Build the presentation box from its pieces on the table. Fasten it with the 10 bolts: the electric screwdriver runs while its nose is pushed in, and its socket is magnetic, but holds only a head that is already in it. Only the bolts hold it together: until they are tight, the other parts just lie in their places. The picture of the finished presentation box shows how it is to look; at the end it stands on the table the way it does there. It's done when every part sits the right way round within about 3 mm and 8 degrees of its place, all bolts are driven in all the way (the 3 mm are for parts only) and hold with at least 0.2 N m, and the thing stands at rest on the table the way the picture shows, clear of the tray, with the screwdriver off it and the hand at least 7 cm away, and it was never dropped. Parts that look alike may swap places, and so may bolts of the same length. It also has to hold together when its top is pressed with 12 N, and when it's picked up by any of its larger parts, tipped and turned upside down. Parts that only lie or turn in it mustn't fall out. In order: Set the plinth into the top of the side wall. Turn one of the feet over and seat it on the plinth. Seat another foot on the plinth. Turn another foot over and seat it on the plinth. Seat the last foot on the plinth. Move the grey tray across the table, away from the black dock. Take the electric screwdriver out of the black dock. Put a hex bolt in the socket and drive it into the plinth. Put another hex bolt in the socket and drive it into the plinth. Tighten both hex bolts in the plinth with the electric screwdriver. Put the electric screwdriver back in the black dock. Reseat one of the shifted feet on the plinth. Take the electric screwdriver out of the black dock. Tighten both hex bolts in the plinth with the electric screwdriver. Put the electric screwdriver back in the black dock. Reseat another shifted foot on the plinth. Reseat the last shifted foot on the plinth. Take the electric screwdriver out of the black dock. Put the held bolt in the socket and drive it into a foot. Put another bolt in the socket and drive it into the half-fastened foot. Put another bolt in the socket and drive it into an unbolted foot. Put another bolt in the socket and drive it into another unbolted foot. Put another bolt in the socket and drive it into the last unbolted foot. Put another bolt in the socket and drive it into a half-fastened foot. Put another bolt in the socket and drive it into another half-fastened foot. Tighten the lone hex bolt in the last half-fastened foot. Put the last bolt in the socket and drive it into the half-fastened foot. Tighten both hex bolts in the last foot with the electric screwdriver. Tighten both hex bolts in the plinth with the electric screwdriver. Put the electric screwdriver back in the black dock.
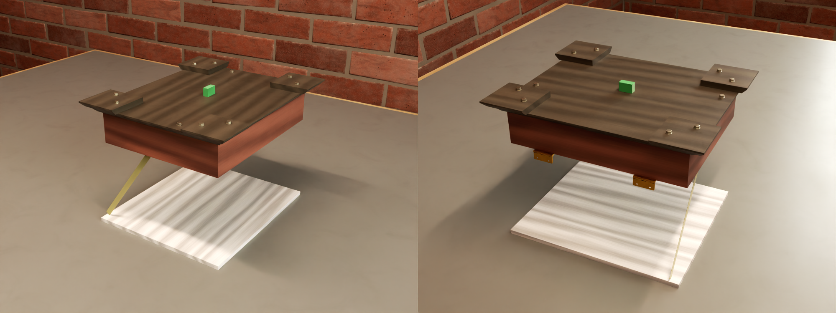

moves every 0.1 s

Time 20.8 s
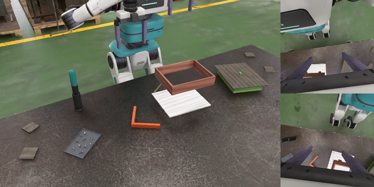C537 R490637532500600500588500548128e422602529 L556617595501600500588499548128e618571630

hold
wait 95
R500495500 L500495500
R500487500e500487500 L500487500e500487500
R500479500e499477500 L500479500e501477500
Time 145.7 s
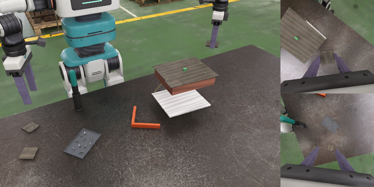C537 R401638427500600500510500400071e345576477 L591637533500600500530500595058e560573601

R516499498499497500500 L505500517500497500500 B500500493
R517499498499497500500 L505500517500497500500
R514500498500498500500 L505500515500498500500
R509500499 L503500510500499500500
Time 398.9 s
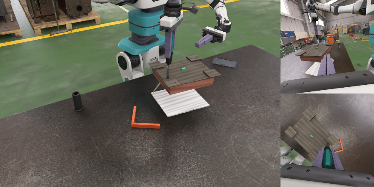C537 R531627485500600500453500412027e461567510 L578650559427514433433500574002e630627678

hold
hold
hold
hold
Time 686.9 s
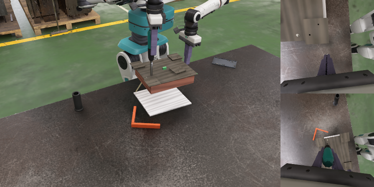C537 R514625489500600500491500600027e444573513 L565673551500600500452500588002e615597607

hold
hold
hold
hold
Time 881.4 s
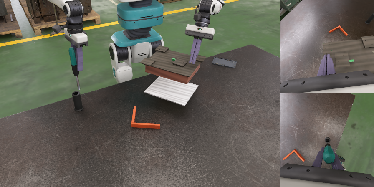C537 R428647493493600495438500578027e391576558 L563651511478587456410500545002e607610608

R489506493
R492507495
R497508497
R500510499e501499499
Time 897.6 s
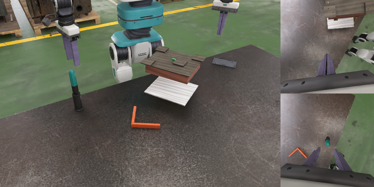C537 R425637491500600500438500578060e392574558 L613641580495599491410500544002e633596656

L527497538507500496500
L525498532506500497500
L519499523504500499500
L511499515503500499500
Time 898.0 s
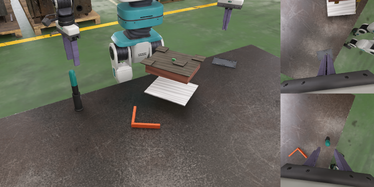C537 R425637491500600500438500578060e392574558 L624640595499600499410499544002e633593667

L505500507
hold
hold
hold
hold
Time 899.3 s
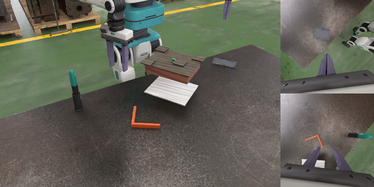C537 R481637477499600500416499554060e430570531 L635640641500600500401500513002e619588713

R486501500500502499500 L499500489501502500500 B500500534
R471500501500505499500 L499500477501505500500 B500500516
R462500502500506499500 L498500470500507500500
R464501502500506500500 L498499471500506500500
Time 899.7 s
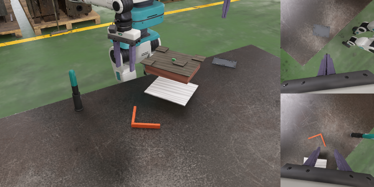C537 R481637476500600499416500554060e429572530 L635641642499600500401499513002e619592712

R476501502500504500500 L499499481500504499500e508503482
R490500502 L500501492
R496499501 L500500497
R499499500
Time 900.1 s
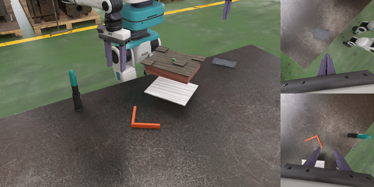C537 R474637477500600499418500557060e423574532 L635640636500600501401500516002e621593707

hold
hold
hold
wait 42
R500500500500500500520
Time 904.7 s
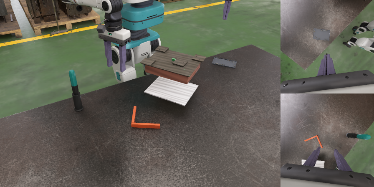C537 R474637477500600499418500557060e423574532 L635640636500600500401500516002e622593707

R504500502
R510500506
R521501511
R530502516
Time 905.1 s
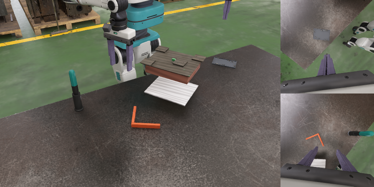C537 R481638480500600499418500557080e425573531 L634640636500600501401500516002e622593707

R537502520500499500500
R541502522
R542503524
R542503525e523492494
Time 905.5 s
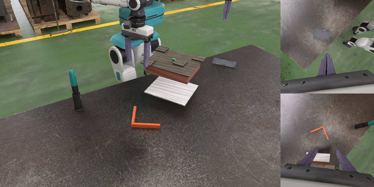C537 R499639491500600499417500556080e433572528 L635640636500600501401500516002e622593707

R542503525501499500500
R543501524
R543501525500499499500
R543500525500499499500
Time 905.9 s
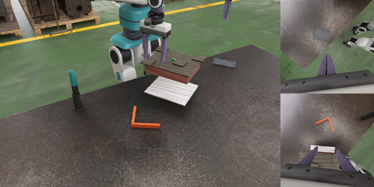C537 R518639502500600499416500555080e446569526 L635640636500600501401500516002e622593707

R543501524
R544503523e537494500
R544504524500499499500
R542503525
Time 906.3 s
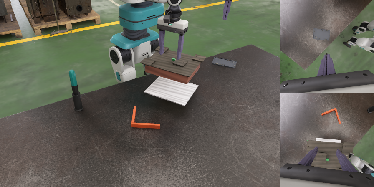C537 R538641512500600499416500554080e462567526 L635640636500600501401500516002e622593707

R535504522500499500500
R528506515
R518506509
R508505505
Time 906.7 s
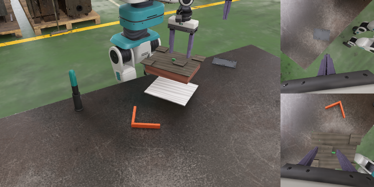C537 R548643519499600499416500553080e474567527 L635640636500600500401500516002e622593707

R502503502
hold
hold
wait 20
R500501500500500500494
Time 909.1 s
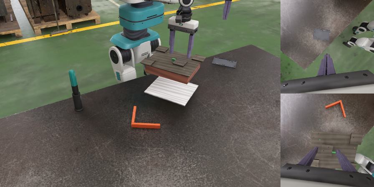C537 R548644519500600499415500553080e474568527 L635640636500600500401500516002e622593707

R500504500
R500509500
R500515500501500500504
R500519501
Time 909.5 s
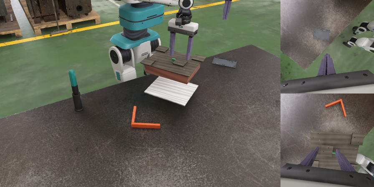C537 R548647519500600500415500553074e475569527 L635640636500600500401500516002e622593707

R500520501
R500518501
R500514501
R500510500
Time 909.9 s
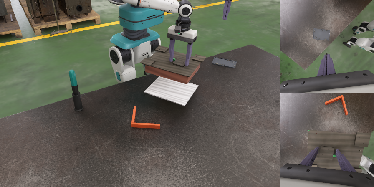C537 R548655519500600500416499553074e475573526 L635640636500600500401500516002e622593707

R500507500
R501504500
hold
hold
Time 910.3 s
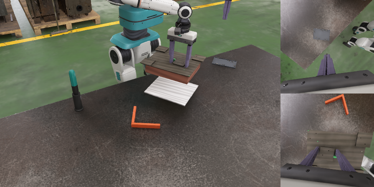C537 R548657519500600500416500554074e476574526 L634640636500600500401500516002e621593707

R500502500500500500460
R500502500500500500460
R500502500500500500460
hold
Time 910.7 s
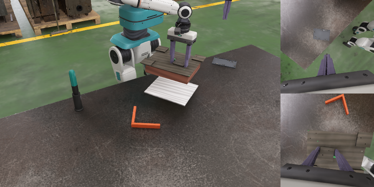C537 R548657519501600500416501554059e475574526 L634640636500600500401500516002e622593707

R500503500500500500460
R500503500500500500490
R500502500500499500490
R500502500500499500490
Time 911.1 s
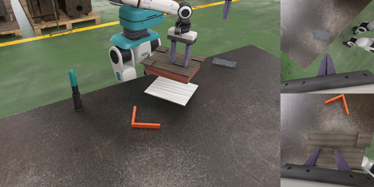C537 R548657519500600500415500553058e476574526 L634640636500600500401500516002e622593707

hold
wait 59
R499499500
R499494500
R499486499
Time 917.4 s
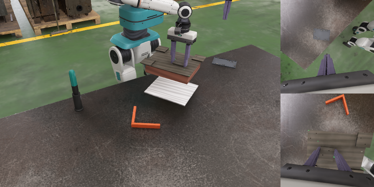C537 R548656519500600500415501553058e475573526 L635640636500600501401500516002e622593707

R499481499500498500500
R501482498500493500500
R502487497500488500500
R503493496500483500500
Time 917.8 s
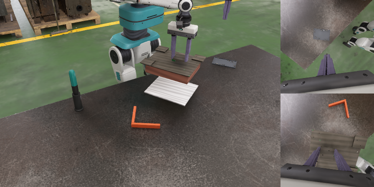C537 R548649518500600500410501544058e475571526 L635640636500600500401500516002e621593707

R503497495500478500500
R502499495500475500500
R501500494500474500500e503500501
R502500494500474500500
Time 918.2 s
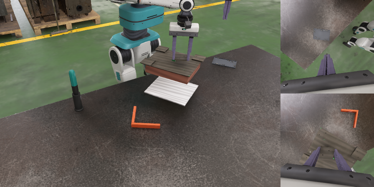C537 R549648516500600500400500509058e476571527 L635640636500600500401500516002e622593707

R502499495500475500500
R502500494500475500500
R502501494500474500500
R502500494500474500500
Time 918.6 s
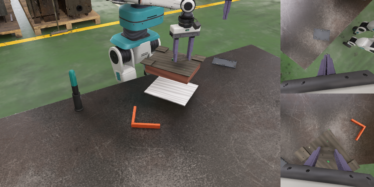C537 R550648513500600501405500470058e477573527 L635640636500600500401500516002e622593707

R502500494499474500500
R502500494499474500500
R503500494500474500500
R503499494500475500500
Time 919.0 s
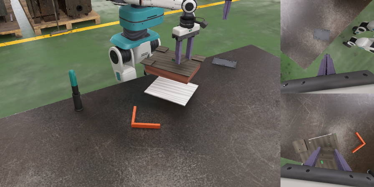C537 R551648510500600500424500435058e479574527 L635640636500600500401500516002e622593707

R502500494500475500500
R502500494500474500500
R503501494500474500500
R503501494500474500500
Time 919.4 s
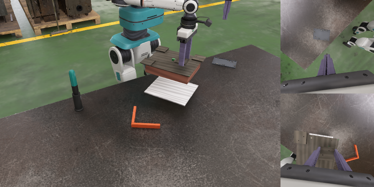C537 R552648508500600500455500411058e480576527 L635640636500600500401500516002e622593707

R502500494500474500500
R502499493500474500500
R503499493500474500500
R503500494500474500500
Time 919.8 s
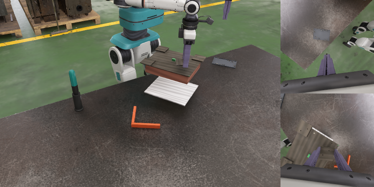C537 R554648505500600500494500400058e483577528 L635640636500600500401500516002e622593707

R502500495500475500500e503498501
R501500495500475500500
R501500494500474499500
R502501494500474500500
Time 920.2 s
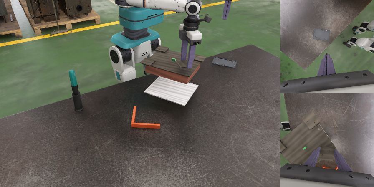C537 R554648502500600500533500406058e484577528 L634640636500600501401500516002e621592707

R502500494500474500500
R503501495500474500500
R503501494499474500500
R502502494499475500500
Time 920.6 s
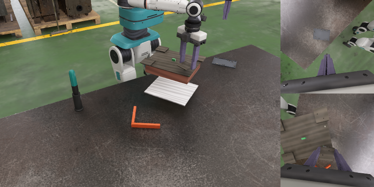C537 R556648500500600500567500426058e486578529 L635640636500600500401500516002e621592707

R501504495500477500500
R501508497500482500500
R501512498500487500500
R501513499500493500500
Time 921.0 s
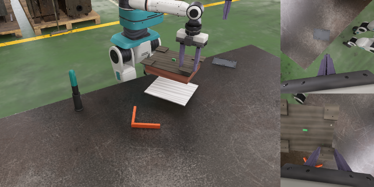C537 R556651498500600500585500448058e488581529 L635640636500600500401500516002e621592707

R500511499500497500500
R500506499
hold
hold
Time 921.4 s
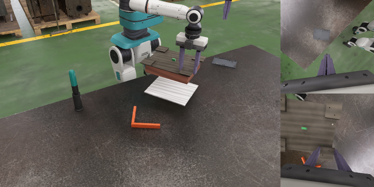C537 R556654498500600500587500450058e488582529 L635640636500600500401500516002e621592707

hold
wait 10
R500501501
R501501501
R503502502
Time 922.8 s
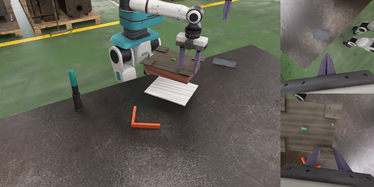C537 R557655498500600500587500450058e488582529 L635640636500600500401500516002e621592707

R504503504
R503504505
R501504503
R500504500
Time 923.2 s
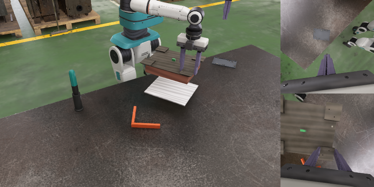C537 R558656500500600500587500450058e489583529 L635640636500600500401500516002e621592707

hold
R501501499
hold
R501501500
R501501501
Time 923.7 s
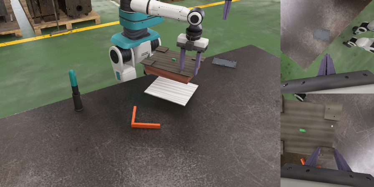C537 R558657499499600500587500450058e489583529 L634640636500600500401500516002e621592707

R500501501
R500501502
hold
R499501501
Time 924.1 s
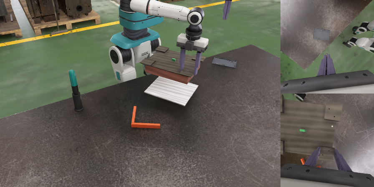C537 R558657500500600500587500450058e489583529 L635640636500600500401500516002e621592707

R498501500
R498500500
R499500499
hold
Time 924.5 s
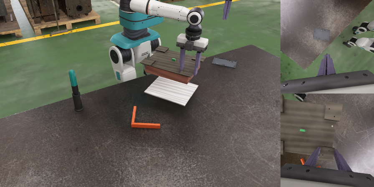C537 R558657500500600500587500450058e488583529 L635640636500600500401500516002e621592707

R500500500
R500501500
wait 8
R500500500
R500500501500500500515
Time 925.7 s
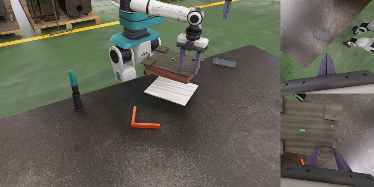C537 R558657500500600500587500450058e489583529 L635640636500600500401500516002e621592707

R500499501500500500512
hold
hold
hold
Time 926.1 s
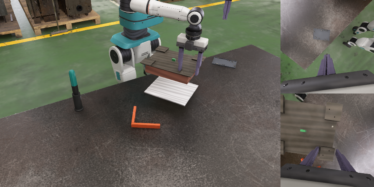C537 R558656500500600500587500450070e489583529 L635640636500600500401500516002e621592707

R501495499
R501489500
R500485501
R499485500
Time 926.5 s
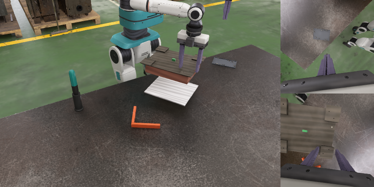C537 R558652500500600500587500450070e488581529 L635640636500600500401500516002e621592707

R499489499
hold
hold
hold
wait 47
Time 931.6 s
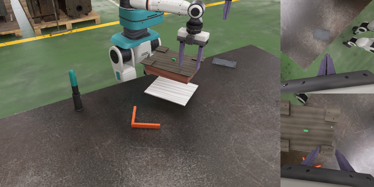C537 R557650500500600500587500450070e488580529 L635640636500600500401500516002e621592707

R500497500
R500493500
R501487500
R501482499
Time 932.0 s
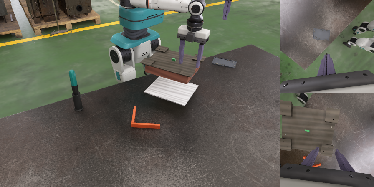C537 R558646500500600500587500450070e488578529 L635640636500600500401500516002e621592707

R501480499
R500481501
R500486501
R500490500
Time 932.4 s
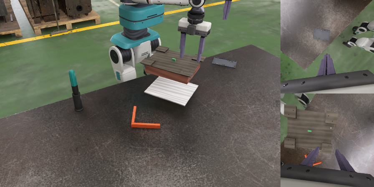C537 R558638500500600500587500450070e489575530 L635640636500600500401500516002e621592707

R500495500
R500498500
hold
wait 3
R497500499 L500500497 B500500492
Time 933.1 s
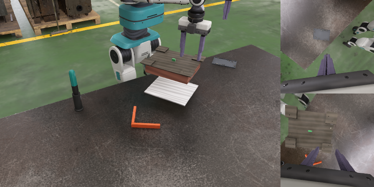C537 R558637500500600500587500450070e489574530 L635640636500600500401500516002e621592707

R489500495500502500500 L499500490500502500500 B500500477
R475500490500505500500 L497499478500505500500 B500500459
R466501488500507499500 L494499470501506499500 B500500446
R467501490501506499500 L492500471501506499500 B500500441
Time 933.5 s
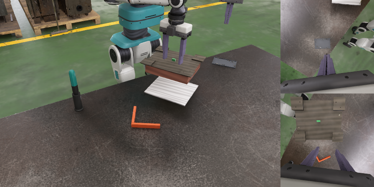C537 R531637491500600499577500436070e466574529 L630640612500600501406499533002e629594684

R478500495501504500500 L494500481500504500500 B500500442
R494499500 B500500450
R509499502500498501500 L504501507499499500500 B500500464
R523500503500495501500 L509501519499496500500 B500500483
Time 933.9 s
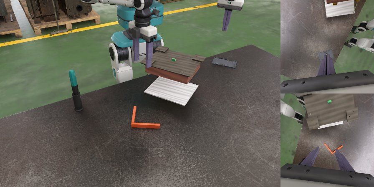C537 R502637487500600500564500423070e444574535 L621640589500600501413500550002e632595659

R535500504500494500500 L512500528499494500500
R535499504500494500500 L512500527500494500500
R523499502 L508500519500496500500
R509501500500498500500 L503500508
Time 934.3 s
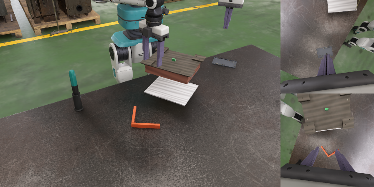C537 R515637488500600500570500428070e457574536 L626640599500600500410500543002e632593670

R502501500 L501499502501499500500
hold
R501500500 L500500500
hold
